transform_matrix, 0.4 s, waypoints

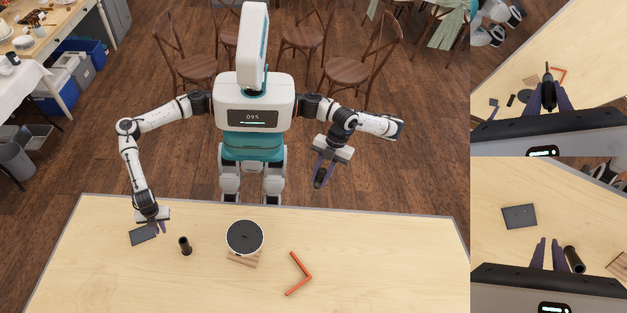R 494 -375 869, 0 0 -100, -20 98 0, 17. L 394 251 1146, 27 -16 -95, 50 87 -1, 30. Base. Camera 1013 21 2026, -63 -7 -77, -8 100 -3
right matrix: -0.980 -0.200 -0.005 0.494 -0.200 0.980 0.001 -0.375 0.004 0.002 -1.000 0.869; gripper: 0.017
left matrix: -0.826 0.496 0.266 0.394 0.469 0.868 -0.163 0.251 -0.312 -0.010 -0.950 1.146; gripper: 0.030
base: 0.000 0.000 0.000

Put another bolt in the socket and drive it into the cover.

right matrix: -0.977 0.211 -0.003 0.483 0.211 0.977 -0.005 -0.511 0.002 -0.005 -1.000 0.808; gripper: 0.010
left matrix: -0.826 0.496 0.266 0.394 0.469 0.868 -0.163 0.250 -0.312 -0.010 -0.950 1.147; gripper: 0.000
